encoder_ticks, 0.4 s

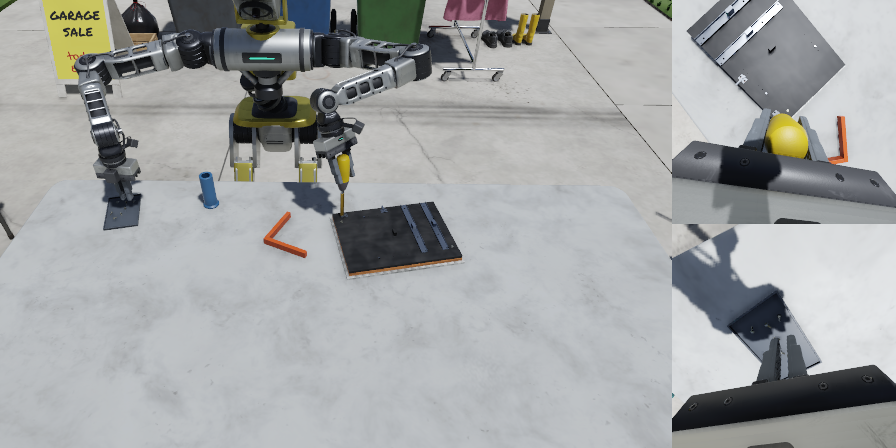R joints 68 75 -81 102 -98 79 -146, 399 -396 50, 0 0 -100, 12 99 0, 10. L joints 105 50 -106 114 -104 89 -70, 457 247 168, 27 26 -93, 71 -70 1, 37. Torso joints 355. Base. Camera 1570 228 978, -75 0 -66, -1 100 0
2823,2904,1124,3206,932,2947,384,10,3248,2615,839,3348,864,3058,1248,37,355,0,0,2048

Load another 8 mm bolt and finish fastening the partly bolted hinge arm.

2822,2905,1124,3208,931,2945,384,13,3248,2613,838,3344,870,3061,1244,27,355,0,0,2048
